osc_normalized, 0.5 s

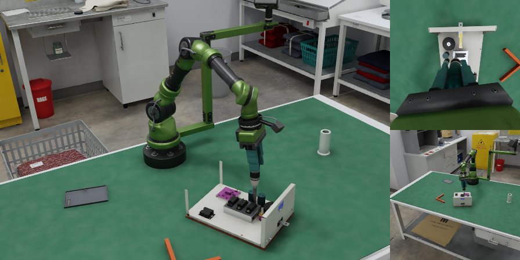R 489 95 200, 13 9 -99, 59 -81 0, 30. Camera 1417 -569 905, -79 40 -46, 47 88 -4

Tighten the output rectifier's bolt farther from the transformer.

[0.008, -0.016, 0.141, 0.000, 0.000, 0.000, 0.56]
